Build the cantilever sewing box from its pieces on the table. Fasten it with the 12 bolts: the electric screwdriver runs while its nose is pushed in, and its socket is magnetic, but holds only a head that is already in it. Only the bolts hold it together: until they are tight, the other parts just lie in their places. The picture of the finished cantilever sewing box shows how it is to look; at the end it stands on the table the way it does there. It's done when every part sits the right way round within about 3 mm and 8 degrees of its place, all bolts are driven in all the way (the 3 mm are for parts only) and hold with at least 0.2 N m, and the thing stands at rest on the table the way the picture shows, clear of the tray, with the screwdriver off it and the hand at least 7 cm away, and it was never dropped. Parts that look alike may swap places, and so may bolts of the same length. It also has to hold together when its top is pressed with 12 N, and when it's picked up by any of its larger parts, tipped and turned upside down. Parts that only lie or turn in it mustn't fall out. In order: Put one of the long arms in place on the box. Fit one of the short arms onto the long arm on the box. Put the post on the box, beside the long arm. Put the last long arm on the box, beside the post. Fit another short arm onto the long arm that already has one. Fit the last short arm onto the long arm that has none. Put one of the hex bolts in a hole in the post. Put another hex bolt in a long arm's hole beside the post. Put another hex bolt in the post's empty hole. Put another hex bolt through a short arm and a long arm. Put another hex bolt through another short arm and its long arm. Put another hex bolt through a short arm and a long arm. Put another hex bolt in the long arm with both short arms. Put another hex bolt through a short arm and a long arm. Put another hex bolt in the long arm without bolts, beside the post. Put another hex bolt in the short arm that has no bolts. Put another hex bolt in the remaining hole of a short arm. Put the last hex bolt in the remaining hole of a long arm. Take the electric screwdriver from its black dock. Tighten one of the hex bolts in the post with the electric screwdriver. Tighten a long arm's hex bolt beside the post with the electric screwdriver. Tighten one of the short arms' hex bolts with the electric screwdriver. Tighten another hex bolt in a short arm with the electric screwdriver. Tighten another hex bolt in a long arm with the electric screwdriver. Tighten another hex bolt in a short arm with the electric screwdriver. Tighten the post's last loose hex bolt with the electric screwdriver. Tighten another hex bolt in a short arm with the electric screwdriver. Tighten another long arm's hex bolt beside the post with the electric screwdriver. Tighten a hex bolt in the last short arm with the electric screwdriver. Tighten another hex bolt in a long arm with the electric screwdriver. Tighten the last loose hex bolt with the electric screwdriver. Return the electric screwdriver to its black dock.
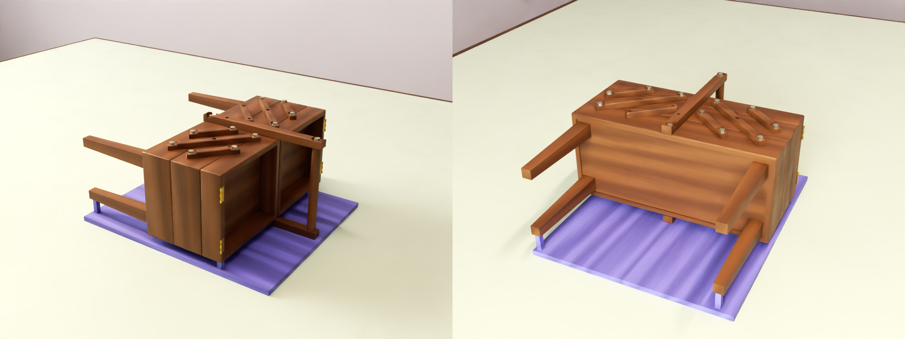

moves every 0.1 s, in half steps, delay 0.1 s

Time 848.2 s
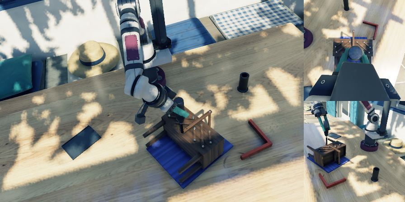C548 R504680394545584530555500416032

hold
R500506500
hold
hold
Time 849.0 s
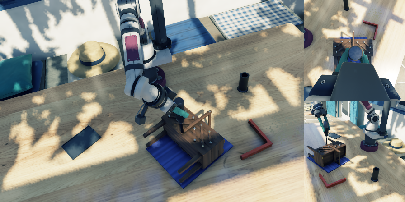C548 R504681394545584530555501416032

hold
hold
R500506500
hold
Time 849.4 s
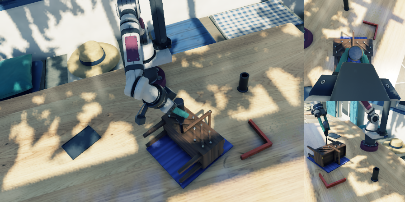C548 R504681394545584530555501416032

hold
hold
hold
hold
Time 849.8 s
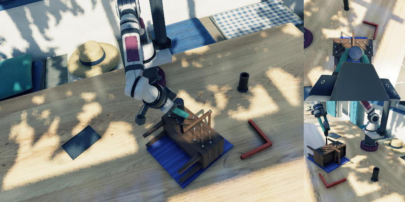C548 R504681394545584530555501416032

hold
hold
hold
R500504500
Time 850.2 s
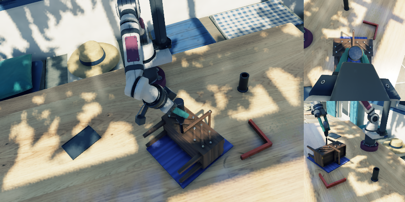C548 R504681394545584530555501416032

hold
hold
R500504500
hold
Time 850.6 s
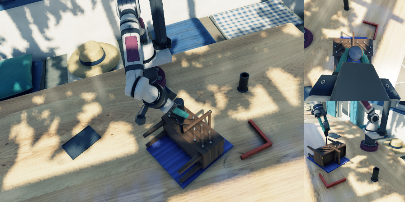C548 R504681394544584530556501417032

R500504500
R500504502
hold
hold
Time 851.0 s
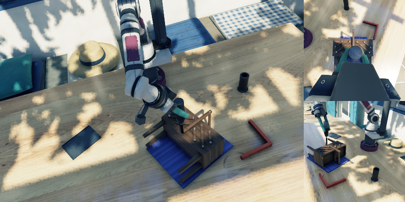C548 R504681394545584530555500416032

hold
R500506500
hold
hold
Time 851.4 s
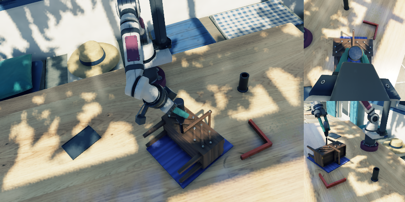C548 R504681394545584530555500416032

R500506500
hold
hold
hold
hold
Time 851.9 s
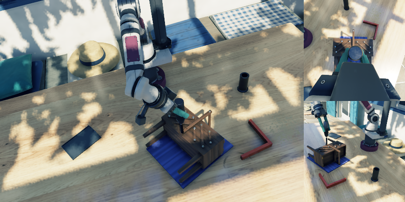C548 R504681394545584530555501416032

hold
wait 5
R498502502500496500500
R498498502500492500500
R500496502500494502500
